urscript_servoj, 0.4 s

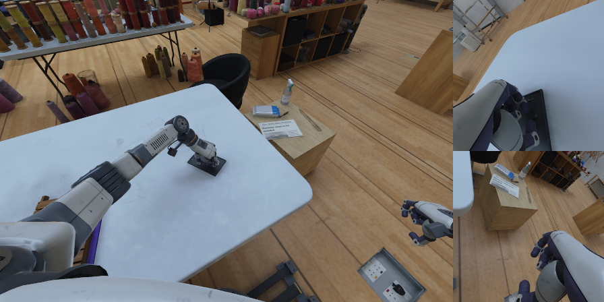R joints -26 53 23 118 50 -62 11, 421 -448 129, 0 0 -100, 100 0 0, 26, tips 16 18 107, 16 76 107, 6 44 75, -10 40 66, -21 39 59. L joints 45 27 -45 53 87 -75 -86, 591 198 11, 0 -4 -100, 1 100 -4, 5, tips 18 -32 107, 18 -62 108, 6 -43 74, -10 -40 66, -21 -39 60. Torso joints 735. Base. Head 12 49. Camera 126 16 683, 64 14 -76, 21 -98 0
servoj([-0.4503, 0.9246, 0.3941, 2.0609, 0.8753, -1.0817, 0.2004]) # right
rq_move(185) # right
set_thumb([0.016, 0.018, 0.107]) # right
set_index([0.016, 0.076, 0.107]) # right
set_middle([0.006, 0.044, 0.075]) # right
set_ring([-0.010, 0.040, 0.066]) # right
set_little([-0.021, 0.039, 0.059]) # right
servoj([0.7821, 0.4738, -0.7820, 0.9254, 1.5179, -1.3059, -1.5078]) # left
rq_move(241) # left
set_thumb([0.018, -0.032, 0.107]) # left
set_index([0.018, -0.062, 0.108]) # left
set_middle([0.006, -0.043, 0.074]) # left
set_ring([-0.010, -0.040, 0.066]) # left
set_little([-0.021, -0.039, 0.060]) # left
set_torso([0.735])
set_base([0.000, 0.000, 0.0000])
set_head([0.2112, 0.8620])

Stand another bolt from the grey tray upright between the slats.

servoj([-0.4494, 0.9247, 0.3932, 2.0602, 0.8756, -1.0815, 0.2004]) # right
set_thumb([0.017, 0.018, 0.107]) # right
set_middle([0.006, 0.044, 0.074]) # right
set_ring([-0.010, 0.041, 0.066]) # right
set_little([-0.021, 0.040, 0.060]) # right
servoj([0.7812, 0.4489, -0.7821, 0.8682, 1.5146, -1.2944, -1.5490]) # left
set_index([0.018, -0.061, 0.108]) # left
set_middle([0.006, -0.044, 0.075]) # left
set_ring([-0.010, -0.040, 0.065]) # left
set_little([-0.021, -0.039, 0.059]) # left
set_base([0.000, 0.000, -0.0001])
set_head([0.2087, 0.8620])
